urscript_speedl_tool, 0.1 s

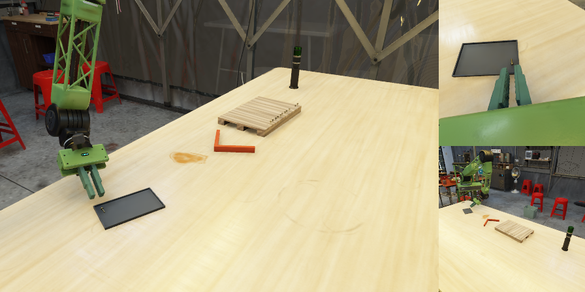R -293 482 664, 47 55 -69, -75 -15 -64, 12. Base. Camera 506, 0 45 89, 100 0 0

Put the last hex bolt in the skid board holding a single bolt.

speedl(in_tool([0.009, -0.001, 0.022, 0.00, 0.00, 0.00]), a=5)
rq_move(226)
set_base([0.000, 0.000, 0.00])
